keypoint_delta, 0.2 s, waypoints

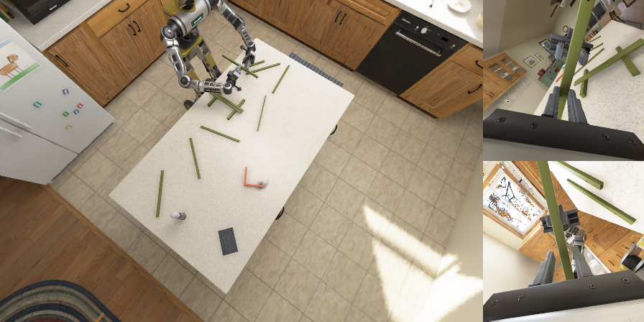R 18 1184 1076, 34 8 94, -49 87 10, 34. L 81 1218 1097, -19 0 -98, -49 87 10, 17. Base. Camera 1364, 3 95 30, 100 -4 0

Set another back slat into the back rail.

R503500511500499499500499499 L500500501507486498491515501 B500500500
